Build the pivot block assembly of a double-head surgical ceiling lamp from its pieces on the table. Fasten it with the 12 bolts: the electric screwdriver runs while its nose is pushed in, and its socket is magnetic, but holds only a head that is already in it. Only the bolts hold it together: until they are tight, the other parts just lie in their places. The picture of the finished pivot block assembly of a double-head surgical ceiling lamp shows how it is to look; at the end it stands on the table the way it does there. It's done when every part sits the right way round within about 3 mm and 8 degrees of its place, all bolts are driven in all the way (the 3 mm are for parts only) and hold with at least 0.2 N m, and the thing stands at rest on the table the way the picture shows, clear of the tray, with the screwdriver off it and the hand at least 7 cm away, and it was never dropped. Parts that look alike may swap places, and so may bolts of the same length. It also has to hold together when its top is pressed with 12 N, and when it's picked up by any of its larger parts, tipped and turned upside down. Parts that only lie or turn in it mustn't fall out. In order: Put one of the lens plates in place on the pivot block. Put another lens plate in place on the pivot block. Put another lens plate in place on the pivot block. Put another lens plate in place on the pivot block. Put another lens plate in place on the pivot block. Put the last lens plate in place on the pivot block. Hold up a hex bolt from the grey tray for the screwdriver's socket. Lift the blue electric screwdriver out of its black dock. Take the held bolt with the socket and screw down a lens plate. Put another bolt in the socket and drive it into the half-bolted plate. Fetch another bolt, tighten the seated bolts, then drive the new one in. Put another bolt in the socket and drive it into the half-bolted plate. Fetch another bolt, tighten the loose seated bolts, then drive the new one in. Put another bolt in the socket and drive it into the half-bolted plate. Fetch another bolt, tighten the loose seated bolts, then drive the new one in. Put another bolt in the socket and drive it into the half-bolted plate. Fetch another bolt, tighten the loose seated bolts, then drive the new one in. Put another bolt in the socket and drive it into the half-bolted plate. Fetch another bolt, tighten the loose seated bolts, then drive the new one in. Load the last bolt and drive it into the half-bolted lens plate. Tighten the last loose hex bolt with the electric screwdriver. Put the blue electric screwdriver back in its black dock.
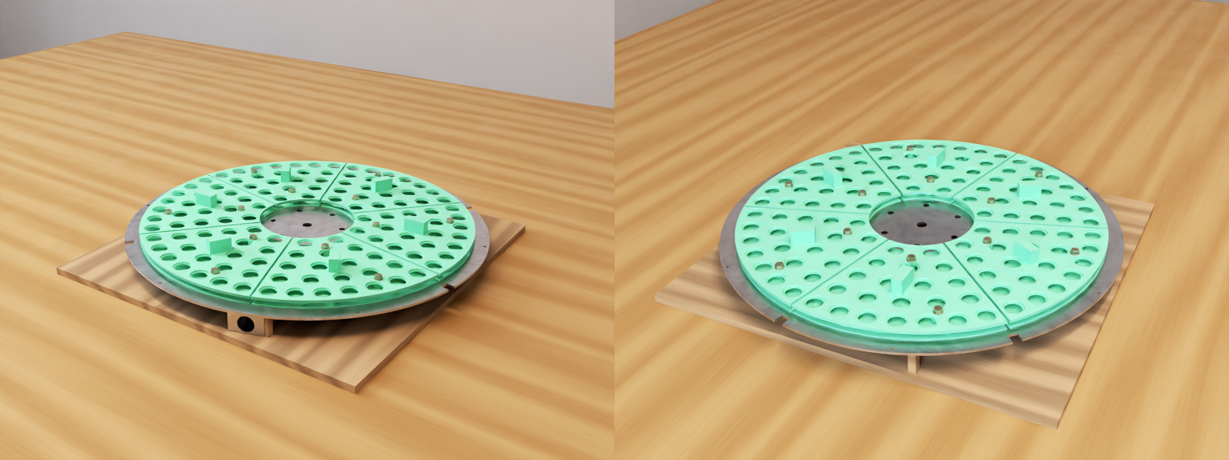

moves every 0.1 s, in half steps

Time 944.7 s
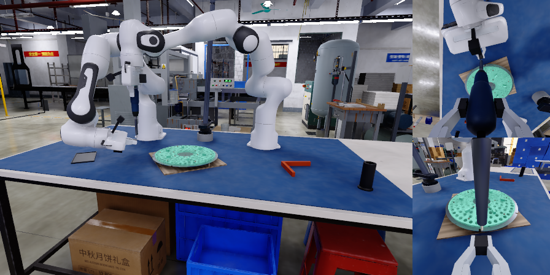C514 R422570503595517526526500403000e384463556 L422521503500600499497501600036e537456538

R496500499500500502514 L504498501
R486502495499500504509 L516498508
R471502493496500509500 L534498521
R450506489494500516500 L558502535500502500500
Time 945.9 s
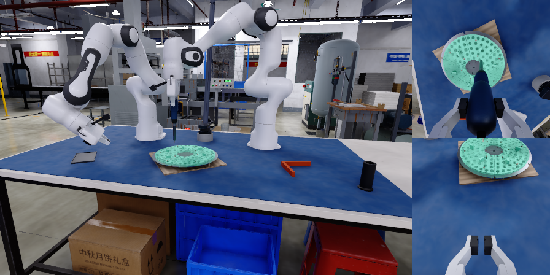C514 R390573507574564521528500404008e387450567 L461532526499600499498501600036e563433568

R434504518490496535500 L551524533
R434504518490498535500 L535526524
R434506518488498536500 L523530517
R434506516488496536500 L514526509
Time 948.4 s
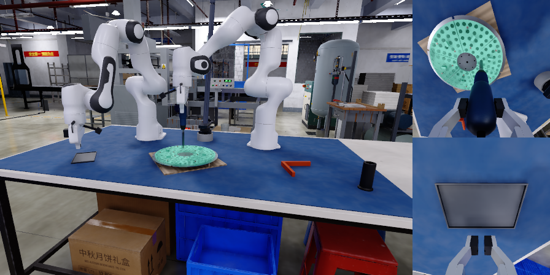C514 R348582517499600499534500406008e392443575 L470541532500600499498501600036e566432575

hold
hold
hold
hold
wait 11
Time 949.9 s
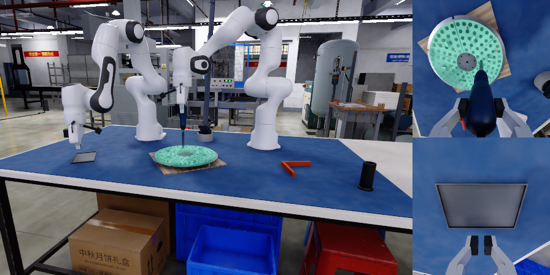C514 R348582517499600499534500406008e392443575 L470541532500600499498501600036e566432575

hold
hold
hold
hold
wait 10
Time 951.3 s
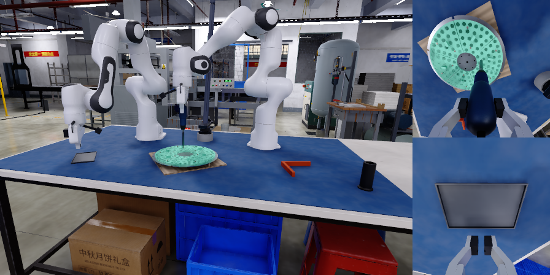C514 R348582517499600499534500406008e392443575 L470541532500600499498501600036e566432575

hold
hold
hold
hold
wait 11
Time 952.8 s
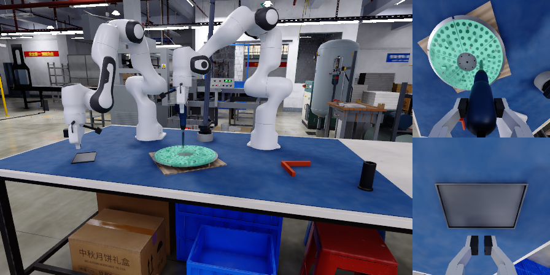C514 R348582517499600499534500406008e392443575 L470541532500600499498501600036e566432575

hold
hold
hold
hold
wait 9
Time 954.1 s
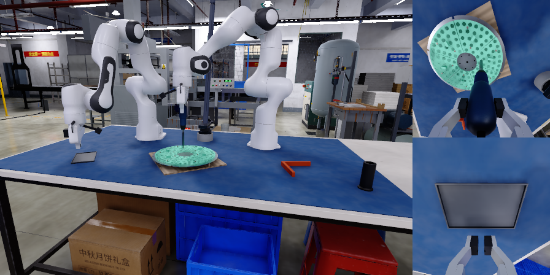C514 R348582517499600499534500406008e392443575 L470541532500600499498501600036e566432575

hold
hold
hold
hold
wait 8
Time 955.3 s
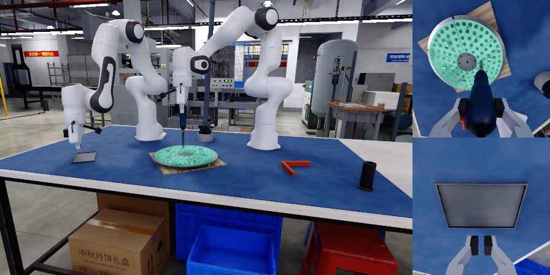C514 R348582517499600499534500406008e392443575 L470541532500600499498501600036e566432575

hold
hold
hold
hold
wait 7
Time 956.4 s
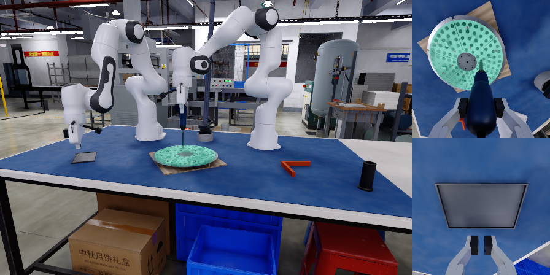C514 R348582517499600499534500406008e392443575 L470541532500600499498501600036e566432575

hold
hold
hold
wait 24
R500490500 L500502500
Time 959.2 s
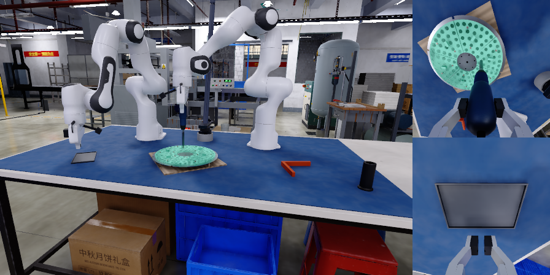C514 R348582517499600499534500406008e392443575 L470541532500600499498501600036e566432575

R500476500 L500506502
R505470488500498500500 L502506501
R515476476500492500500 L502506501
R526486455500484500500 L500504500
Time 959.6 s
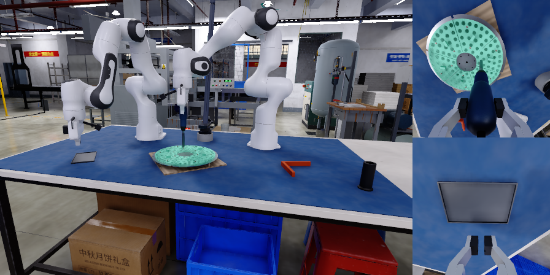C514 R350577515499600499536499407008e394441578 L471542532500600499498501600036e565432575

R540494435500478500500 L500504500
R550498418500472500500 L500502500
R552498411500470500500 L500502500
R551498412500470500500 L500504500
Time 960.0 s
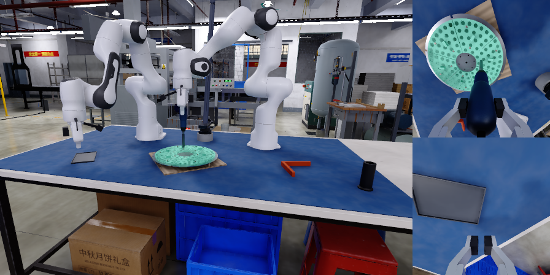C514 R358576501499600499551500414008e396444572 L470543532500600499498501600036e565432574

R552500411500470500500 L500504500
R550500410500472500500
R554500411498470499500
R554500411498470499500
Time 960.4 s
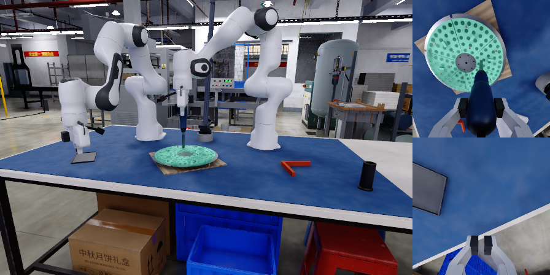C514 R370576479500600500571500430008e398450563 L470544532500600499498501600036e565432573

R552500411498470500500 L500500500
R554500411498470500500
R552498411498470500500
R554498411500470498500
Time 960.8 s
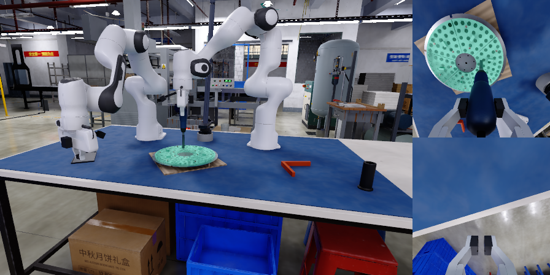C514 R381576459499600500586500448008e401459555 L470544532500600499498501600036e565432573

R552498409500472498500
R549500414498472500500
R547500421498474500500
R541500430498478500500
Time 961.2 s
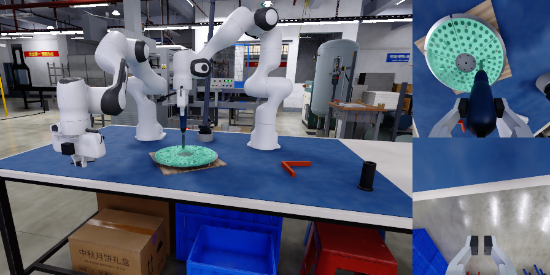C514 R390576442500600500594500465008e402471546 L470544532500600499498501600036e565432573

R533500442498482499500
R523510459498486499500
R512526474498492500500
R507534488500496500500
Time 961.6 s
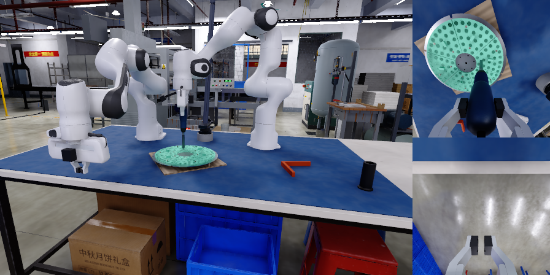C514 R397578431500600500598500478008e403481541 L471544532500600499498501600036e565432573

R503526495
R500512498
R500506500
hold
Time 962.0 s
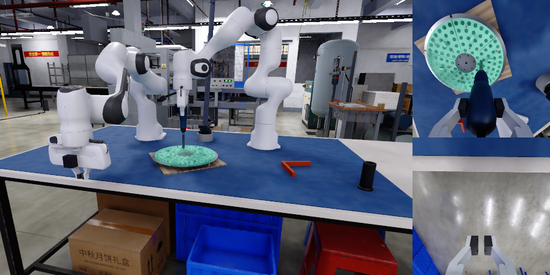C514 R397582430500600500598500479008e403484540 L470544532500600499498501600036e565432573

hold
hold
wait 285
R497498505500500500522
R490494519500502500500
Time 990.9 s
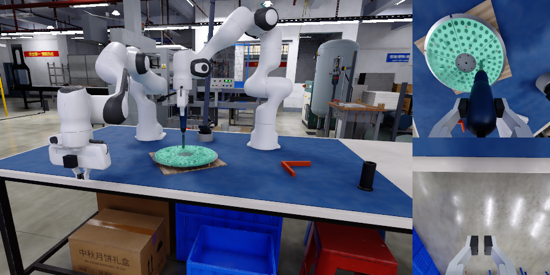C514 R397582431500600500598500479014e403484540 L470544532500600499498501600036e565432573

R480488538500506500500 L500498502
R468482561500510500500 L500500502
R458476580500512500500 L500502500
R451476588500514500500 L500502500
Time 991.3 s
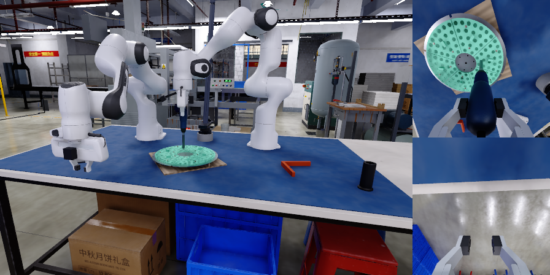C514 R392579441500600499596500473030e402470547 L471544532500600499498501600036e565432573

R452478590500514500500 L500502500
R452478592502514500500 L500502500
R452476590502514500500 L500504500
R450476590502514500500 L500502500
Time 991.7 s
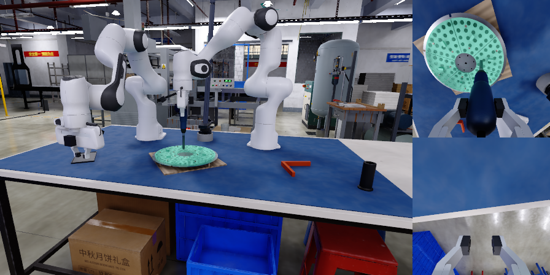C514 R382574460500600499593500464030e399455558 L471545532500600499498501600036e564432572

R452478592502514500500
R454478591502514500500
R454478589502514500500
R455478585502512500500
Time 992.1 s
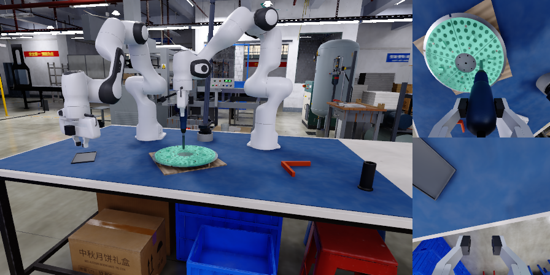C514 R371569483500600499588499453030e397445571 L471545532500600499498501600036e564432573

R461480575502512501500
R468484561502510501500
R479488542502506500500
R484492527502504500500
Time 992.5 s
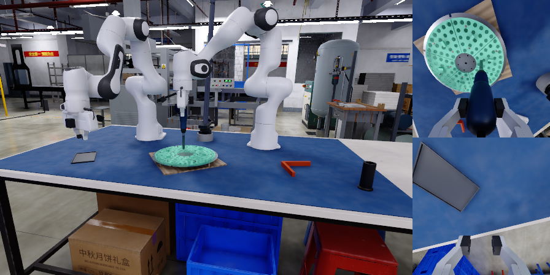C514 R365565496500600499585499447030e397439580 L471545532500600499498501600036e564432573

R491496514
hold
R500500502
hold
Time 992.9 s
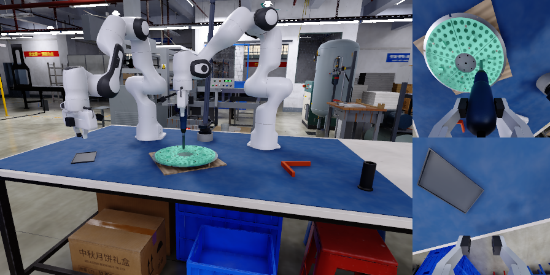C514 R364565499500600500584500446030e397439582 L471545532500600499498501600036e564432573

R500500500
hold
hold
hold
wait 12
